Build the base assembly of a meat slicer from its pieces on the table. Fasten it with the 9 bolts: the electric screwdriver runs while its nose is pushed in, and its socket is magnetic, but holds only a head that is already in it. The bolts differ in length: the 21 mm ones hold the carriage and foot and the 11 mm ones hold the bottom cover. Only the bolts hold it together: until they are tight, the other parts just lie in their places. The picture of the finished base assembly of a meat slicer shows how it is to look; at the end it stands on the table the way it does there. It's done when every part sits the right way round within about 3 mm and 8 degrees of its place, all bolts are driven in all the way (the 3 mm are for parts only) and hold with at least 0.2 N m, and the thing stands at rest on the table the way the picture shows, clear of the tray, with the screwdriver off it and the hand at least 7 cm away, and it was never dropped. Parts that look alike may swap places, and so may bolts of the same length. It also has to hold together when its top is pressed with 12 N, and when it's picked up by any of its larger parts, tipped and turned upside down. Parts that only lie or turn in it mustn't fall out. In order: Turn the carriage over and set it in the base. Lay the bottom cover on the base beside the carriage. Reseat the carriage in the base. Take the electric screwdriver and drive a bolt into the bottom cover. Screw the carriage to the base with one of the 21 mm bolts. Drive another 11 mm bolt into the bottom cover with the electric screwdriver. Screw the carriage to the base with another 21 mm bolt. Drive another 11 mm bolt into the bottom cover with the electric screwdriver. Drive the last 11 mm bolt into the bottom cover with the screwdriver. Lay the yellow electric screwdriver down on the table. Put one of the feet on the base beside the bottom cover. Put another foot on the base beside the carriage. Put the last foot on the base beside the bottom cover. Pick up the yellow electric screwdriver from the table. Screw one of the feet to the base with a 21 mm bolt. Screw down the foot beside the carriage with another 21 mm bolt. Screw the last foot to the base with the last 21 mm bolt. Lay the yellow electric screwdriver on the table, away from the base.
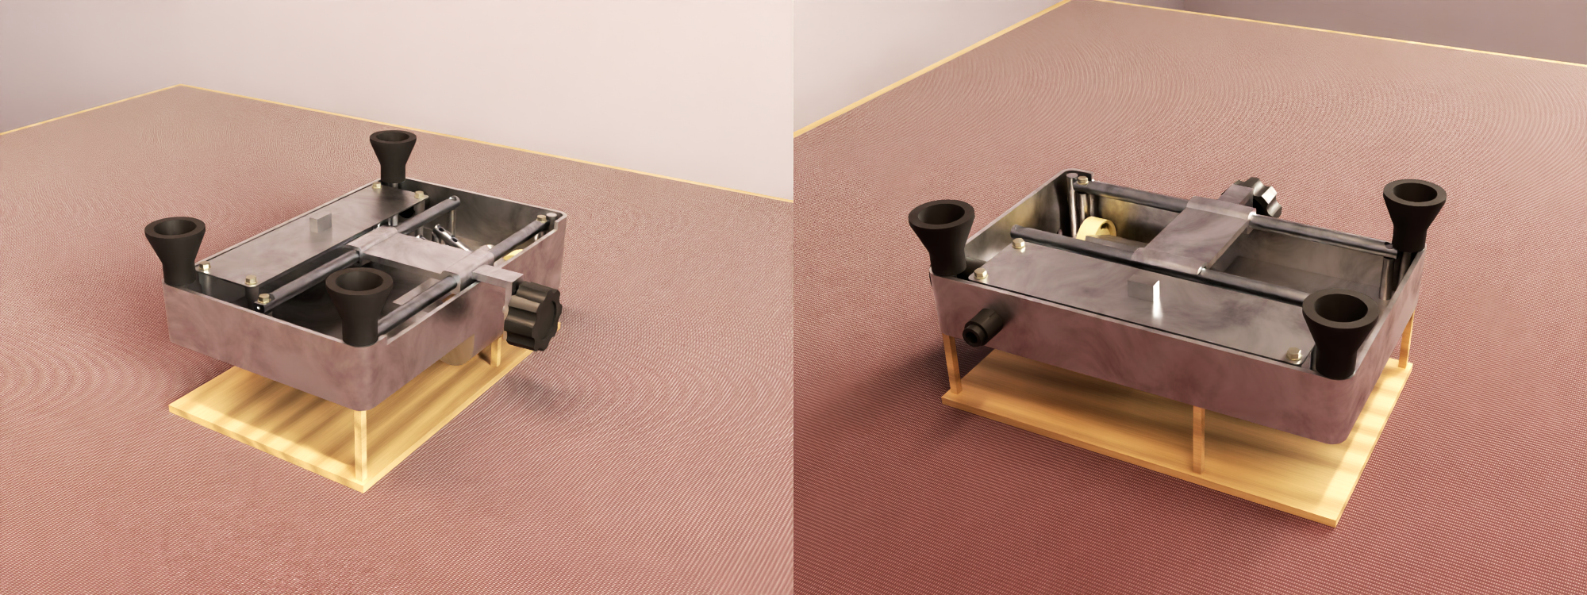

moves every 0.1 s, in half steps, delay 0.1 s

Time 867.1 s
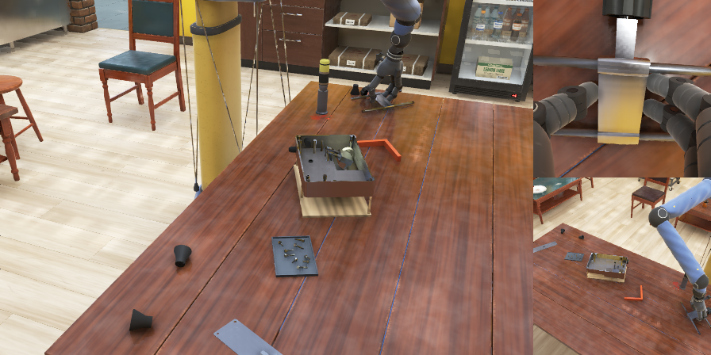C529 R615681745487596523589501546046t500465677i515533678m485533678e568536657

Rt500505499i500496499m500497499
Rt500514497i500492498m500492498
Rt500523493i500486495m500487496
Rt500524493i500484495m500485496
Ri500482495m500483496
Rm500483495
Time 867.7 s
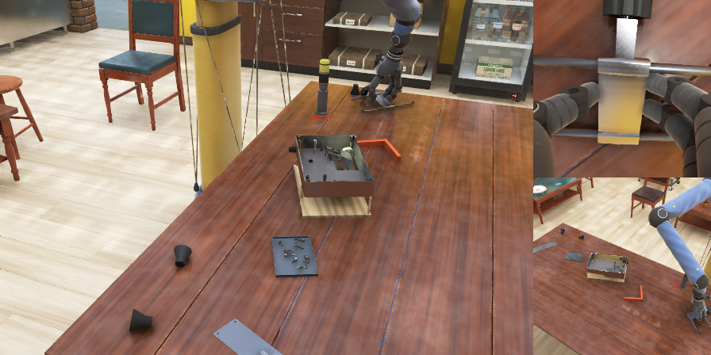C529 R615681745487596523589501546042t500466676i515532678m485531678e568537657

Rt500522493
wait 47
R498484502
R498460502
R500440492500504500500
R504428480502512498500e474460466
R506432462502522496500
